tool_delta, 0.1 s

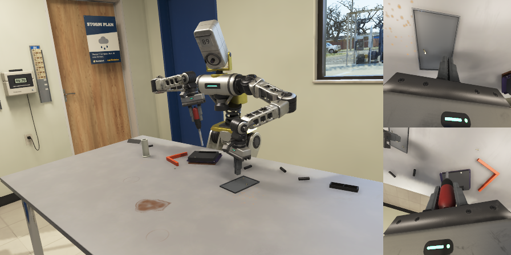R 2 298 1455, 12 99 -10, -95 14 28, 30. L 159 500 1216, -7 99 8, -50 -10 86, 2. Base. Camera 549, -2 23 97, 100 9 0

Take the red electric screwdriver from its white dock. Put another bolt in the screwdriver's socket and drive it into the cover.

R520547486515506500490 L514537496487502469499 B500500500
